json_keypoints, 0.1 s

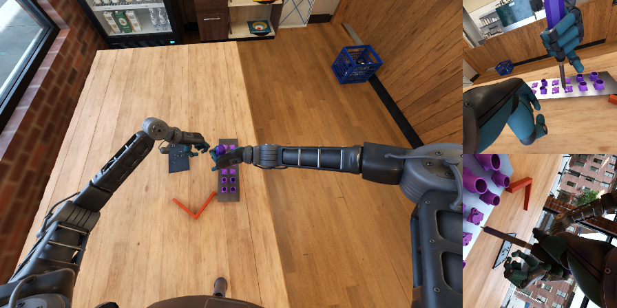R 481 114 152, 60 76 -27, -79 62 0, 0, tips 65 95 79, 21 32 76, 5 28 67, -11 33 69. L 492 181 60, -22 -14 -97, -53 85 0, 3, tips 17 -34 107, 18 -60 108, 6 -44 75, -10 -40 66. Base. Head 7 66. Camera 219 7 704, 41 5 -91, 12 -99 0
{"right": {"points": [409.6, 22.9, 184.0, 488.9, 107.6, 151.7, 473.2, 119.9, 151.7], "thumb": [65.4, 95.5, 78.9], "index": [21.0, 32.3, 76.1], "middle": [5.0, 28.3, 66.9], "ring": [-11.0, 33.1, 68.7]}, "left": {"points": [518.1, 197.7, 175.7, 485.9, 190.8, 59.7, 498.3, 171.2, 59.7], "thumb": [17.5, -33.6, 106.7], "index": [18.4, -59.9, 107.9], "middle": [6.3, -43.7, 74.5], "ring": [-9.9, -40.2, 66.0]}, "base": [0.0, 0.0, 0.000], "head": [0.122, 1.144]}

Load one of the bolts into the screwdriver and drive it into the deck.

{"right": {"points": [408.1, 23.8, 181.7, 487.3, 108.3, 148.8, 471.6, 120.7, 148.9], "thumb": [64.4, 95.7, 79.4], "index": [21.3, 32.8, 70.9], "middle": [4.9, 30.8, 61.5], "ring": [-11.0, 34.8, 64.4]}, "left": {"points": [518.4, 197.7, 175.9, 486.3, 190.6, 60.0, 498.4, 171.4, 60.0], "thumb": [17.6, -34.5, 106.9], "index": [18.6, -59.0, 107.9], "middle": [6.2, -43.1, 74.6], "ring": [-9.9, -40.2, 65.9]}, "base": [0.0, -0.1, 0.000]}
